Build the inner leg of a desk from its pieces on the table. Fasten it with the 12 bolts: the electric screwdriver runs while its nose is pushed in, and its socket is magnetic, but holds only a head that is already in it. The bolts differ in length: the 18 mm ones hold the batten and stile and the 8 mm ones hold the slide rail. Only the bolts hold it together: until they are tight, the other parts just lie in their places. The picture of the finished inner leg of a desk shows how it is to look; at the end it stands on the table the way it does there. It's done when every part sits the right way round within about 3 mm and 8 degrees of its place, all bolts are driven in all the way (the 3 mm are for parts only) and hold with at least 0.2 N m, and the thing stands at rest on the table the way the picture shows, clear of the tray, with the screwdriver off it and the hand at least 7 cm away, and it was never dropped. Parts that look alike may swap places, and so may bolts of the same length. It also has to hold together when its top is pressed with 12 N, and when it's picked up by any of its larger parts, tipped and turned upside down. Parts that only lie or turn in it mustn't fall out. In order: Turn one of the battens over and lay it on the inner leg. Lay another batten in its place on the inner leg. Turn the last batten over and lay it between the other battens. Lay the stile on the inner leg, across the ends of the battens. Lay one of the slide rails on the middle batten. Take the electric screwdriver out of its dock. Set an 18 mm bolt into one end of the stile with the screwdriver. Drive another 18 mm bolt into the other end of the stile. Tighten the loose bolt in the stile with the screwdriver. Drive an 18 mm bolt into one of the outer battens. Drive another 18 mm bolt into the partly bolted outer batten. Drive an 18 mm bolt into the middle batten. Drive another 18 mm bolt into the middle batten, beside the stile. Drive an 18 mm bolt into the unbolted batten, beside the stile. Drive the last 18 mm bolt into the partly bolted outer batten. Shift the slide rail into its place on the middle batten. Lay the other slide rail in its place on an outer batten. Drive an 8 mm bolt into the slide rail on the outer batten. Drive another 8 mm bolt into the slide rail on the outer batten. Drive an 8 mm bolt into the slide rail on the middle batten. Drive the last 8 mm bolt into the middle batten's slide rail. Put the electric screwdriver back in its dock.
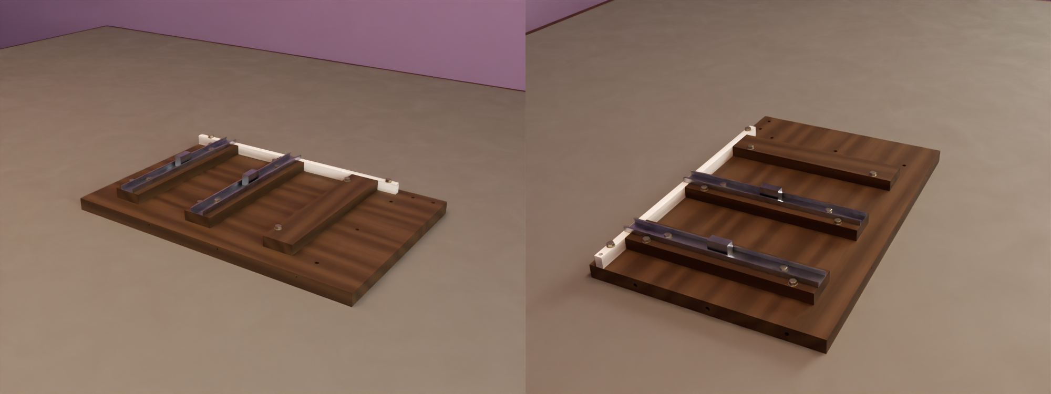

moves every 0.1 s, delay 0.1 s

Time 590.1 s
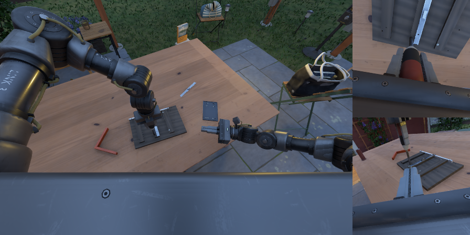C560 R532656318402509517517500599002e636604273 L470658322499600500594501535032e422551327 E500560

hold
hold
hold
hold
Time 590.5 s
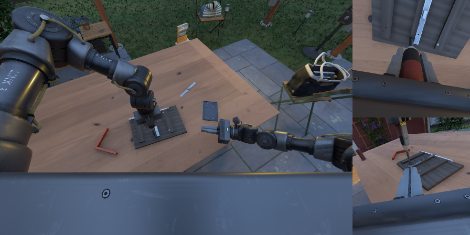C560 R532656318402509517517500599002e636604273 L470658322499600500594501535032e422552327 E500560

L500504500
hold
hold
hold
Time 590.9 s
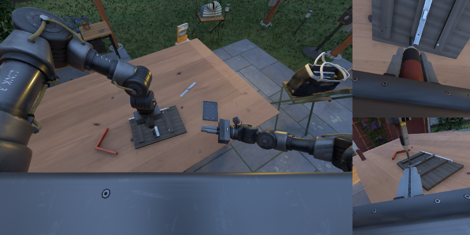C560 R532656318402509517517500599002e636604273 L470658322499600500594501535032e422552328 E500560

hold
hold
hold
hold
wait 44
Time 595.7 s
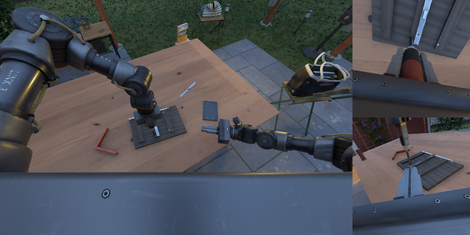C560 R532656318402509517517500599002e636604273 L470658322499600500594501535032e422552327 E500560

hold
hold
hold
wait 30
L495503498502500494500
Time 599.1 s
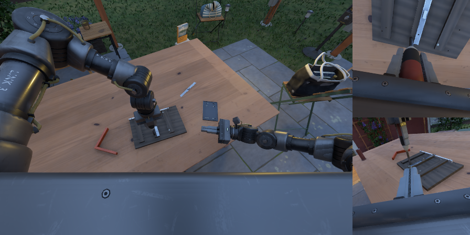C560 R532656318402509517517500599002e636604273 L470658322499600500594501535032e422552327 E500560

L487501495505500487500
L483502493506500482500
L482504493506500481500
L483506494506500482500
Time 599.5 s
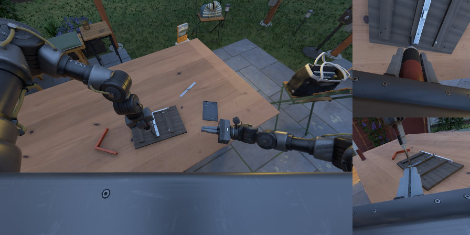C560 R532656318402509517517500599002e636604273 L465658320519598508592479533032e404554323 E500560

L484507494505499483500e436524460
L489498495504499489500
L495486497502500496500
R496502501 L500481500
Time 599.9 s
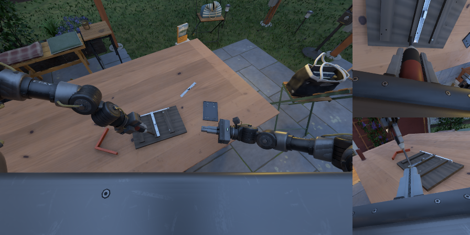C560 R533656318402509517517500599002e637604273 L459658318539591515585458532032e378563307 E500560

R491504502 L502482500
R479508504 L507480500499500501500e510480510
R466512506e478516516 L514474501498500504500
R458514507 L525473503497500508500
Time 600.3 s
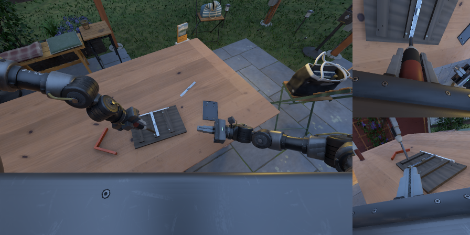C560 R525657319402509517517500599002e633606275 L461648318538591514586460532032e379554309 E500560

R455516508 L537476506496500510500
R456519506 L543481506495500512500
R459515507500500499500 L545479506496500513500
R467511505 L544479505496500513500
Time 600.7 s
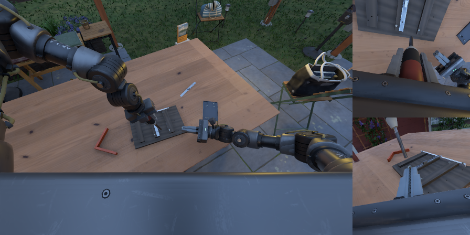C560 R506665322402508516516500599002e618616281 L476640320523597508591475534032e404541321 E500560

R478506503 L542480504496500512500
R489503501 L541482505496500511500
L539485505497500511500
L527494503498500508500e545492496
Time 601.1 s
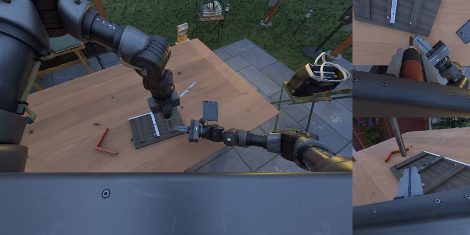C560 R498668323402509516516500599002e610620284 L494632323505600502594494535032e435531326 E500560

L513504500
L502507500
hold
hold
